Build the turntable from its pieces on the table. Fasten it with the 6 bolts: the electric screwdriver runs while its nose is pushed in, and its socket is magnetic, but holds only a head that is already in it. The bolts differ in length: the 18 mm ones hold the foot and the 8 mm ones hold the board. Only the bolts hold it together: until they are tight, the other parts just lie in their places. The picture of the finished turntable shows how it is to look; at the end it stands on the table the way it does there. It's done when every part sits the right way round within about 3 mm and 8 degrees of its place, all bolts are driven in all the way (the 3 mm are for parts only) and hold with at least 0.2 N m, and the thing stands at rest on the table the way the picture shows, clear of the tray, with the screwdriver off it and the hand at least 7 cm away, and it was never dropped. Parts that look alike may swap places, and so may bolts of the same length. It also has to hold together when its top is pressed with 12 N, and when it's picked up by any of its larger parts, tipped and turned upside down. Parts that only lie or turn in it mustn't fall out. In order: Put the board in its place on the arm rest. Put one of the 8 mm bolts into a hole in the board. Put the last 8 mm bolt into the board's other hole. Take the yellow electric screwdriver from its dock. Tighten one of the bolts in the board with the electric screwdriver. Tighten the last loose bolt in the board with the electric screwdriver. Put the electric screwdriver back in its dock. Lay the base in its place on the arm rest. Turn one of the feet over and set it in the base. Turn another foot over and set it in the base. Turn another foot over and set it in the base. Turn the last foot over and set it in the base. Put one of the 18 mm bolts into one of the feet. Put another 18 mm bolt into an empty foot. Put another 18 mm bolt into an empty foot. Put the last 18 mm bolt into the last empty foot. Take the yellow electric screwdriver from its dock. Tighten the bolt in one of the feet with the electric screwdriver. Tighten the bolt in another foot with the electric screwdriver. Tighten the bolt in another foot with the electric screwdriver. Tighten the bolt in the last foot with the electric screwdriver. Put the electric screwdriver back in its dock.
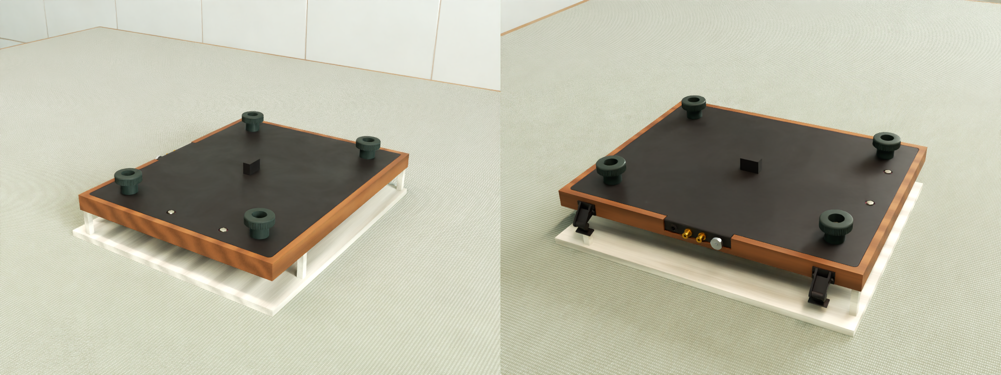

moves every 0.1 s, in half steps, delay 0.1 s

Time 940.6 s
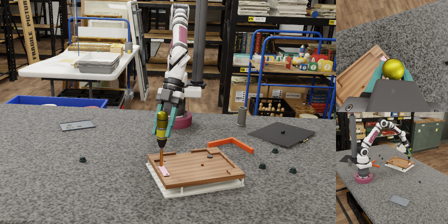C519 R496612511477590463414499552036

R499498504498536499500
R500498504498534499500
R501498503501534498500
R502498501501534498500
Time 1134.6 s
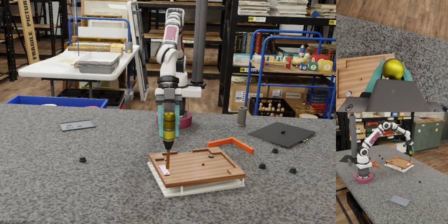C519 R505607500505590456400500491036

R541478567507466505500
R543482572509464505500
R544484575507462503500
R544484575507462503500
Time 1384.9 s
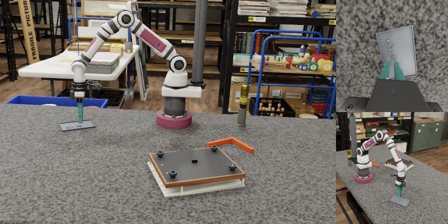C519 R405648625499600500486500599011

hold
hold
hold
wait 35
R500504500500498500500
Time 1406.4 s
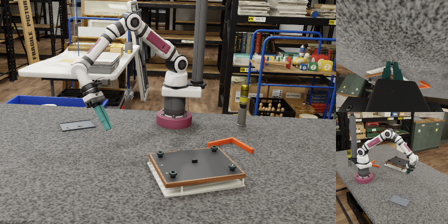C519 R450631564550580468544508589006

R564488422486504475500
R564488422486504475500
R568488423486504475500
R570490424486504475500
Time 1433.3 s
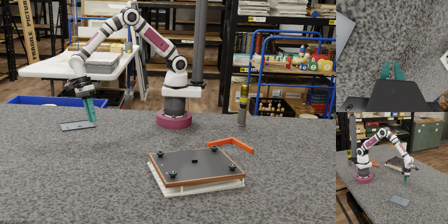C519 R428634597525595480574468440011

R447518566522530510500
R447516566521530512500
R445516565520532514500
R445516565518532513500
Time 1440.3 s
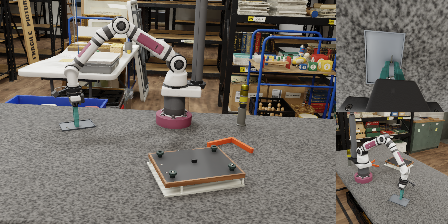C519 R406652624502600501540500409011

hold
hold
R500500500500500500489
hold
hold
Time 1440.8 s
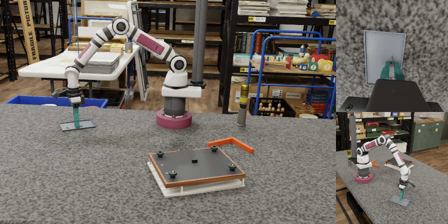C519 R406652624502600501540500409009

hold
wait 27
R500496500
R501478498
R508462495499496497500
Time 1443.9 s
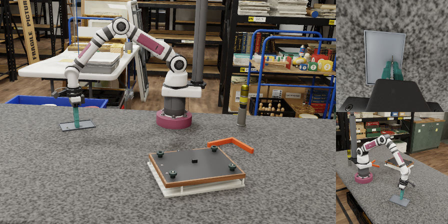C519 R406651624502600501540500409006

R532458482494488493500
R556462470490480488500
R569472464485474484500
R577480461481470482500
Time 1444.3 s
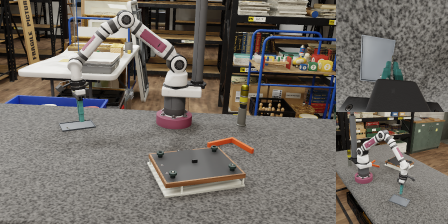C519 R414643619507600496550493414006

R578482457480470484500
R576482456480470486500
R576480456478470485500
R578480457478470485500
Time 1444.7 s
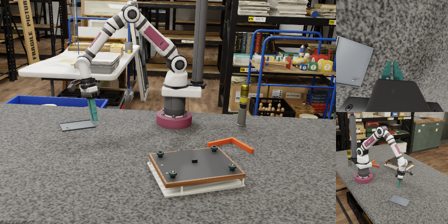C519 R431639611519597486567476429006

R578480457477470487500
R576482458477472487500
R574484457475472488500
R576486458473472487500
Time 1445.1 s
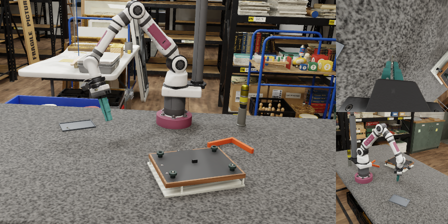C519 R447635602532592476577461450006

R576486458472474489500
R575486456473474492500
R576486458473474492500
R578484459471474491500
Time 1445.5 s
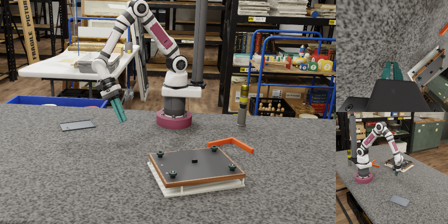C519 R463632593543584467582449475006

R580484460469476492500
R580488460469478492500
R578490457468478494500
R578488457467478496500
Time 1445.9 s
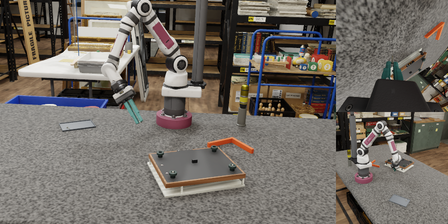C519 R480629585553574459582442502006

R576488456467478496500
R575490456465480495500
R575492456465482495500
R574494457465482497500
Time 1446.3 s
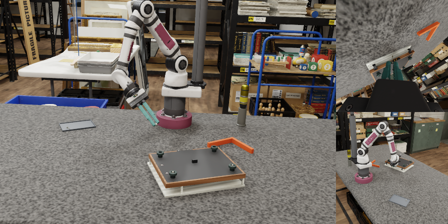C519 R497628575562562452578444529006

R575496460465484497500
R575496460465486497500
R575496460464486499500
R575496460463486501500
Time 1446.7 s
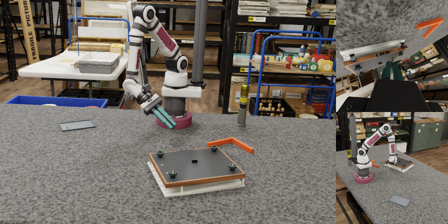C519 R513627566570548446572453551006

R574496462463488501500
R574498462464490499500
R575502460463490501500
R575502460461492500500
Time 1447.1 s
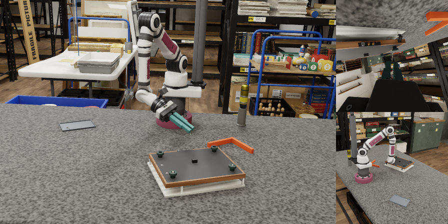C519 R530627557575533443566469568006

R575500460461494500500
R571502465463494501500
R556514472471496502500
R537526482480498501500
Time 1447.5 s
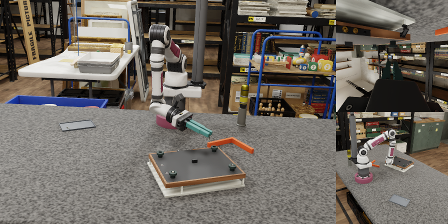C519 R546627549578518440562490578006

R516532491
R505530498
R501518498
hold
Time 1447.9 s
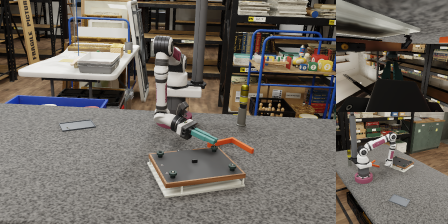C519 R549633547578514440562495579006

hold
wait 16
R500502500
hold
hold
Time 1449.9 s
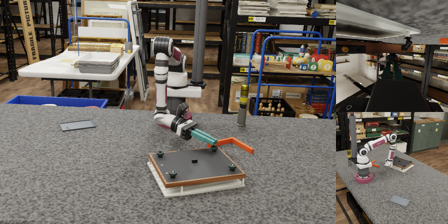C519 R549634547578514439562495579006

R500502500
hold
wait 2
R500502500
hold
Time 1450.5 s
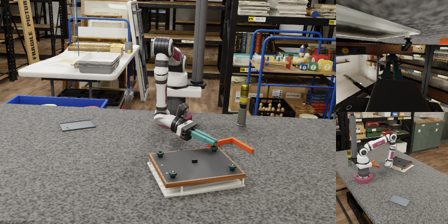C519 R549634547578514439562495579006

hold
hold
R500502500
hold
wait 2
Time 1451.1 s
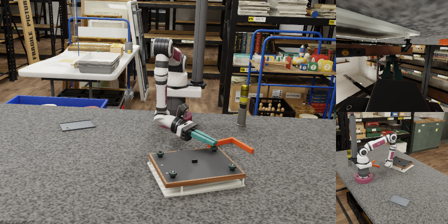C519 R549634547578514439562495579006

R500502500
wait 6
R500502500
hold
R500502500
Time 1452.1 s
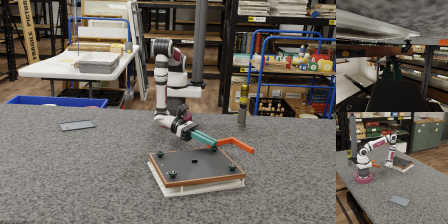C519 R549635547578514439562495579006

hold
R500502500
hold
hold
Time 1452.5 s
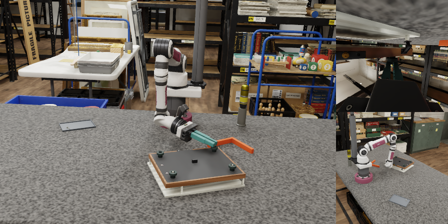C519 R549635547578514439562495579006

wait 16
R500500500498500499514
R500500500498500499505
R500500500500500500500
hold
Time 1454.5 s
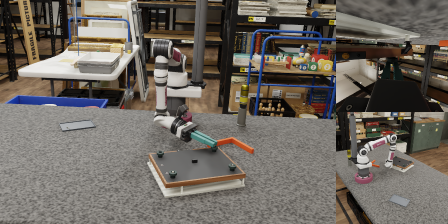C519 R549635547578514439562495579011

hold
hold
R499496502
R497486501
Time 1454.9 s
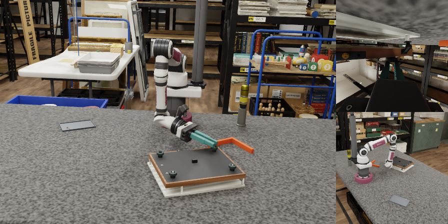C519 R549635547578514439562495579011

R491476507
R479472516
R473474520
R476480519
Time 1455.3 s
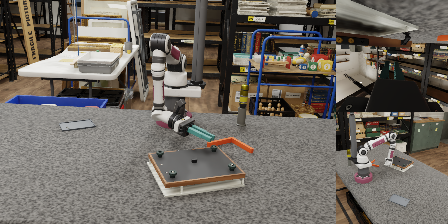C519 R546630549578514439562495578011

R482486513
hold
R499498502
hold
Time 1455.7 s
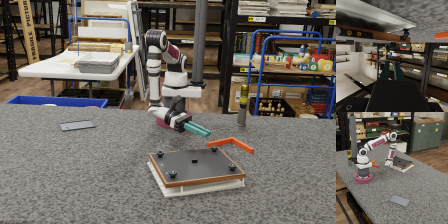C519 R543628551578514439562495578011

hold
hold
hold
hold
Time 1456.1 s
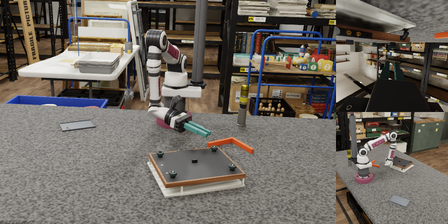C519 R543628551578514439562495579011

hold
hold
hold
hold
